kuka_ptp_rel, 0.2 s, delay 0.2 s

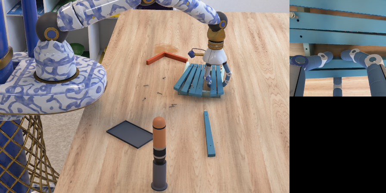R joints -11 64 17 61 -20 57 -25, 626 201 35, -1 -2 -100, 57 82 -2, 36, tips 0 -19 145, 17 5 144, -36 20 147. Torso joints 521. Base. Camera 485 -1508 903, -7 87 -48, 100 7 0

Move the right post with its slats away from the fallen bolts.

PTP_REL {A1 0.38, A2 -0.36, A3 0.18, A4 0.85, A5 0.11, A6 -0.75, A7 -0.13}
GRIP(21.3)
